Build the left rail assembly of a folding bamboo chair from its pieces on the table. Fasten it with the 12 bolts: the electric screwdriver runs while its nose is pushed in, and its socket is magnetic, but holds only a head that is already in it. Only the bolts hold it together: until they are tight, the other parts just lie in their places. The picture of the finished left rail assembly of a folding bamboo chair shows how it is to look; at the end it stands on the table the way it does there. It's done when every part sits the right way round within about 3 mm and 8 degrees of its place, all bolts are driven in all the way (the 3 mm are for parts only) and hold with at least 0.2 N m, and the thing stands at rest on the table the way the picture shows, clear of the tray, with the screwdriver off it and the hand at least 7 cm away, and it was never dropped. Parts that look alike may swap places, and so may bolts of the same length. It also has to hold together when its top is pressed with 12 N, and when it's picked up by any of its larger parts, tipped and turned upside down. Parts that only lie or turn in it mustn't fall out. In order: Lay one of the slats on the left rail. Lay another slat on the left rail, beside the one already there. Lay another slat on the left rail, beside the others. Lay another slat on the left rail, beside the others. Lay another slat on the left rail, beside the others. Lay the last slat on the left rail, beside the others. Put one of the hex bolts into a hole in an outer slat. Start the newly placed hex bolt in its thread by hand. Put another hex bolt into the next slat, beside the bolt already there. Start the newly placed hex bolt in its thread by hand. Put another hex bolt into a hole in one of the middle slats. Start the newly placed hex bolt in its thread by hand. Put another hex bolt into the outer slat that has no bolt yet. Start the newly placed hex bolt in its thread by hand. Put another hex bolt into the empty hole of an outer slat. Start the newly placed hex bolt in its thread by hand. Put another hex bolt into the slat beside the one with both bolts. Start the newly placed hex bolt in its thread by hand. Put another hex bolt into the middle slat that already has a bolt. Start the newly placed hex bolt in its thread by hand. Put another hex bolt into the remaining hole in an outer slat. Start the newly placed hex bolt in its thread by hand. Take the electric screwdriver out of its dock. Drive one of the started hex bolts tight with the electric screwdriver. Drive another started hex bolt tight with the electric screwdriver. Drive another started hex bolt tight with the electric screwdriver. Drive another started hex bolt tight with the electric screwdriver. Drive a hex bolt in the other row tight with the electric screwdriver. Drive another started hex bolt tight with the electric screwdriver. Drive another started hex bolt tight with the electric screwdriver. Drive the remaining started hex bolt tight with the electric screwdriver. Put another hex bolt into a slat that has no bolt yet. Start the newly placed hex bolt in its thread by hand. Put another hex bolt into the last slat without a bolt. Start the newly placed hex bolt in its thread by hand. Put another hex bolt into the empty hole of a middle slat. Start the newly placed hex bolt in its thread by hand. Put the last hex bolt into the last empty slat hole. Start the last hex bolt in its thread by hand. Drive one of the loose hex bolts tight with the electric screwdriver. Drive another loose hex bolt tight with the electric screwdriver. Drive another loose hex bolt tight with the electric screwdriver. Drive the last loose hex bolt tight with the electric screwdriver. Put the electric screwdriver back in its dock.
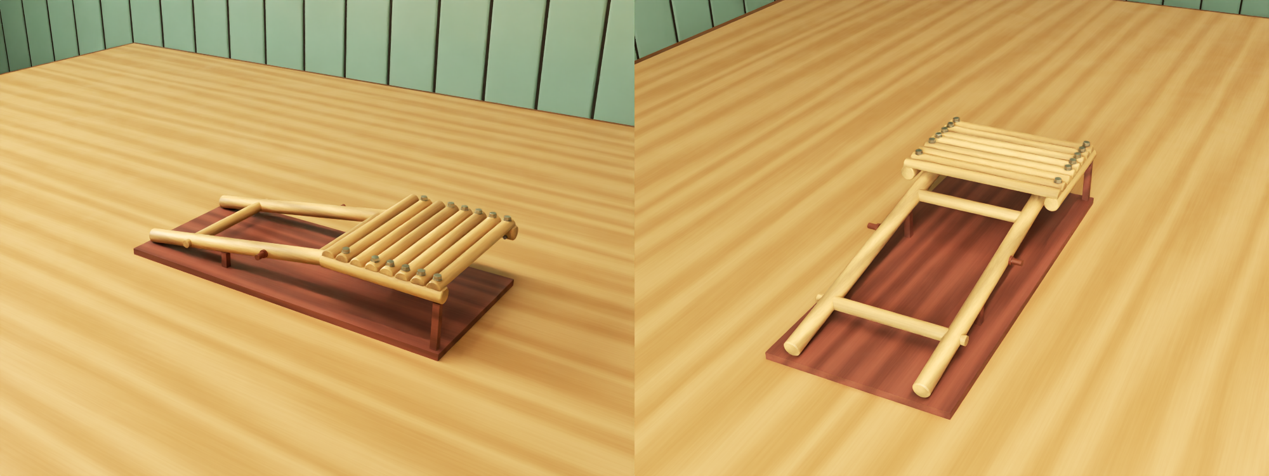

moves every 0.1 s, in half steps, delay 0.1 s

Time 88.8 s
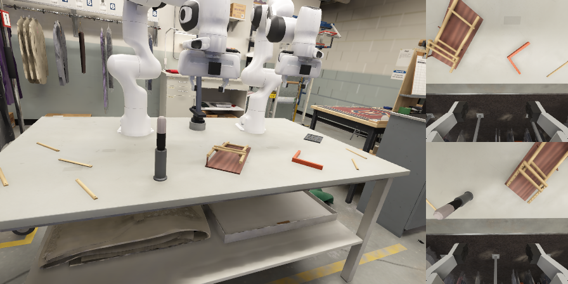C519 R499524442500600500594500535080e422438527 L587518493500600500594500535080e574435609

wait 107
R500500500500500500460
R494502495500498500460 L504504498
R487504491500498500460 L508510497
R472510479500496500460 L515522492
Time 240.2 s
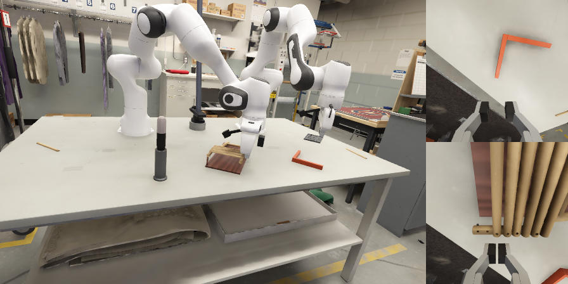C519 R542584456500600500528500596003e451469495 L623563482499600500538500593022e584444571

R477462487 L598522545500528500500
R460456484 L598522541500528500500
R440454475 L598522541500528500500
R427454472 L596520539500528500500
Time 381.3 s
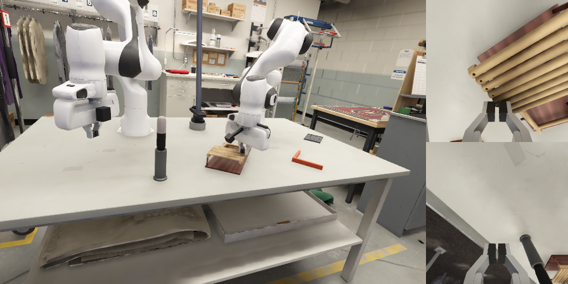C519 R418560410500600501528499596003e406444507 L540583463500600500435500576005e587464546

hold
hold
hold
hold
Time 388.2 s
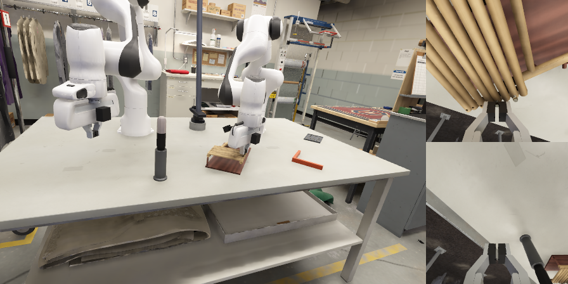C519 R418560410500600501528499596003e406444507 L539583463500600500564500577005e551460554

L498506500500616500500
L498506500500616500500
L498504498500616500500
L498504498500616500500
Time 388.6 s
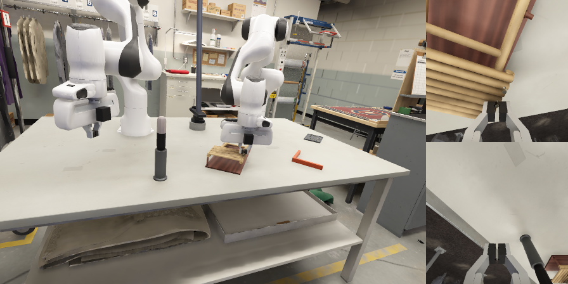C519 R418560410500600501528499596003e406444507 L539584463500600501600500495005e557459552

L498504500500618502500
L498504500500618502500
L498504500500616500500e521504492
L498504500500616500500
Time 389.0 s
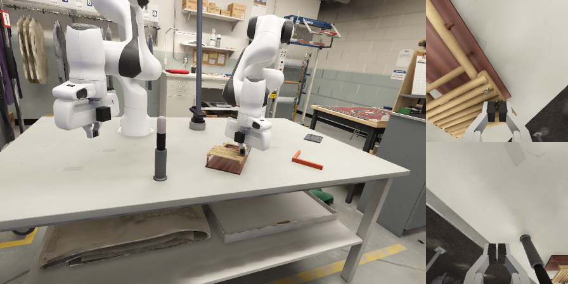C519 R418560410500600501528499596003e406444507 L539584463500600501561501421005e564459551

L498504500500616502500
L498504500500616502500
L500506500500616500500
L500504500500616500500
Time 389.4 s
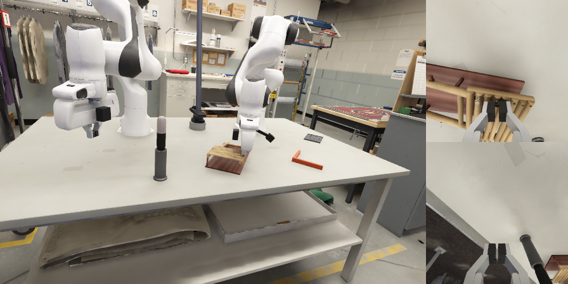C519 R418560410500600501528499596003e406444507 L539584463501600501481501402005e569460549

L500504500500616500500
L500504500500616500500
L502504500502616500500
L502504498502616500500e527510491
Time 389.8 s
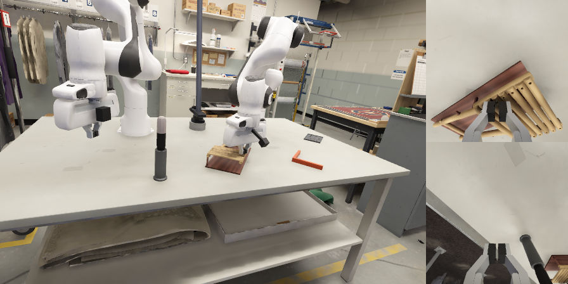C519 R418560410500600501528499596003e406444507 L539584463501600500413501450005e576461548

L502504500500616502500
L500504500500616502500
L500504500500616500500
L500504498500604500500
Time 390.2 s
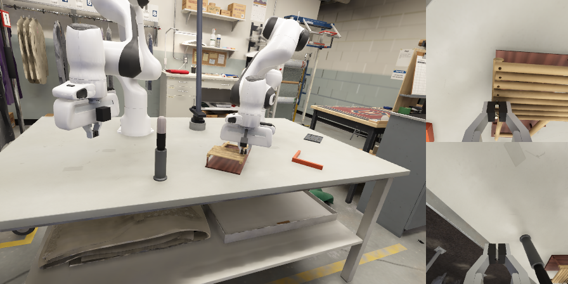C519 R418560410500600501528499596003e406444507 L539584463501600500406501533005e582462547

L500504498500580500500
L500502498500550500500
L500500498500524500500
L500498498
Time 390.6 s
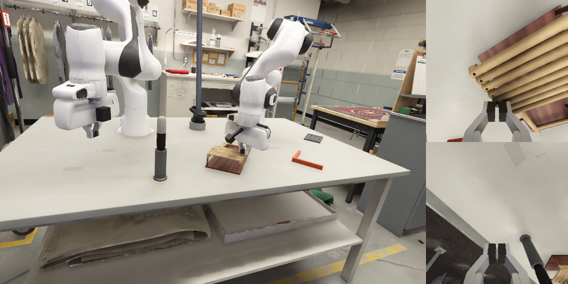C519 R418560410500600501528499596003e406444507 L540584463501600500434501575005e587464546

L500496498
hold
L500496500
hold
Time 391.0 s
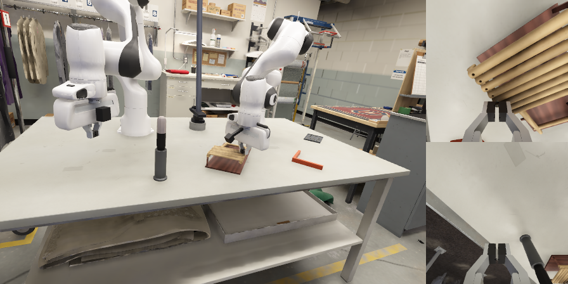C519 R418560410500600501528499596003e406444507 L540583463501600500435501576005e587464546

hold
hold
hold
hold
